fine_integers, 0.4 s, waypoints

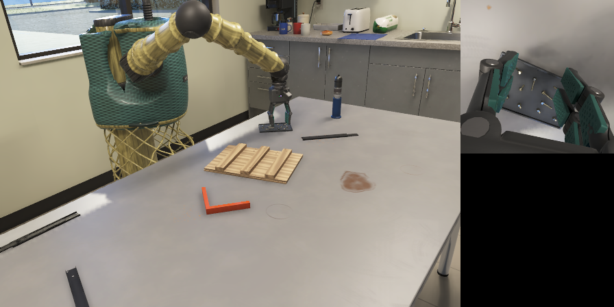R 684 -185 812, 1 -3 -100, -94 -33 0, 58. Base. Camera 831 -1718 1374, -22 88 -42, 98 21 -6
68414,-18510,81226,25539,-18034,434,5810,0,0,0

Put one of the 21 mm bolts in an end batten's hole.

68472,-18777,80300,25620,-17925,427,2702,-4,0,-4
